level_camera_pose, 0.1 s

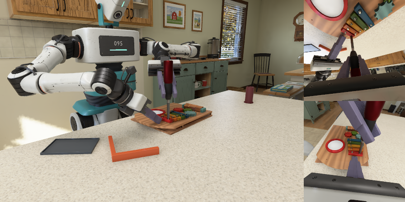R 15 243 678, 59 64 49, 64 -1 -77, 0. L 59 144 672, 7 58 -81, 100 0 9, 29. Base. Camera 283, 0 25 97, 100 2 0
R504561419559564549564499423000 L515536418507558419600500509029 B500500500

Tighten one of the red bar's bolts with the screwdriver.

R504562419559564549564500423004 L515537418507559419600500509000
